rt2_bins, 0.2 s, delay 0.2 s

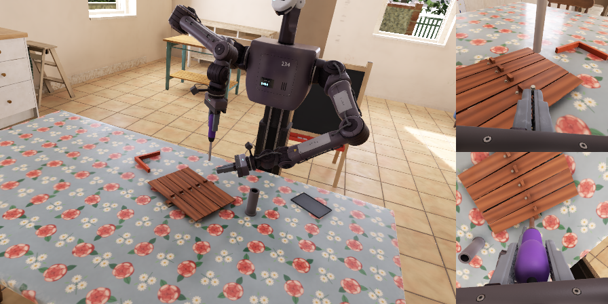R 437 -148 292, 0 0 -100, -69 -72 0, 35. L 418 -105 92, 40 -85 -34, -91 -42 -1, 2. Base. Camera 1495 277 781, -84 -28 -46, -37 92 12

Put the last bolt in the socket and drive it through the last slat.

0 128 128 128 128 128 128 255 131 121 127 128 128 128 254 128 128 128
